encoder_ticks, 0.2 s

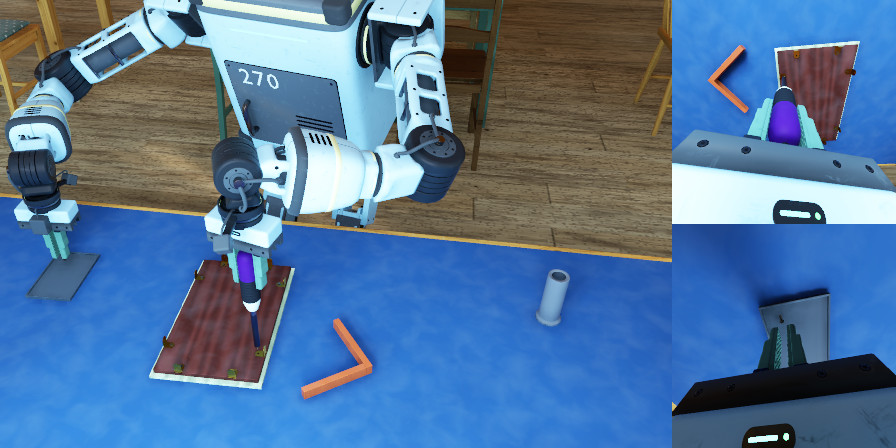R joints 66 54 -63 93 65 -82 15, 473 -352 34, 0 0 -100, -34 94 0, 10. L joints 91 30 -69 88 74 -101 53, 536 168 197, -1 1 -100, 0 -100 -1, 32. Torso joints 462. Base. Camera 1200 628 878, -74 -34 -59, -42 91 0
2793,2659,1334,3108,2789,1117,2222,10,3088,2389,1261,3045,2892,897,2655,32,462,0,0,2048

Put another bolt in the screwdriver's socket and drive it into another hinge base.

2793,2660,1334,3108,2789,1117,2222,10,3082,2392,1260,3051,2889,901,2657,0,463,0,0,2048
